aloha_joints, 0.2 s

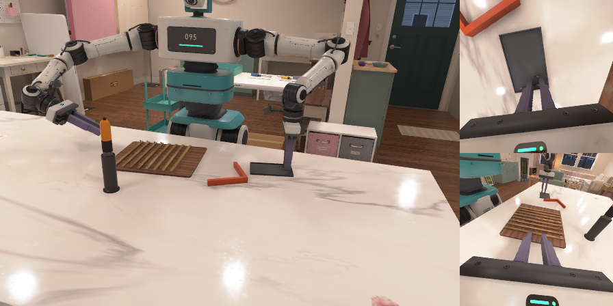R joints 70 54 -95 63 -27 83 -114, 450 -231 97, -22 87 -44, 97 24 0, 25. L joints 52 90 -77 115 -102 67 -49, 321 441 15, 0 0 -100, -98 -22 0, 17. Torso joints 340. Base. Camera 1454 561 495, -89 -26 -37, -30 95 4
[0.902, 1.566, -1.349, 2.008, -1.775, 1.174, -0.863, 0.13, 1.217, 0.951, -1.652, 1.108, -0.468, 1.449, -1.982, 0.19, 0.340, 0.000, 0.000, 0.000]

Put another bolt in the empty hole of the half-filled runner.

[0.916, 1.576, -1.331, 2.023, -1.760, 1.202, -0.855, 0.11, 1.217, 0.951, -1.652, 1.108, -0.468, 1.449, -1.983, 0.19, 0.339, 0.000, 0.000, 0.000]
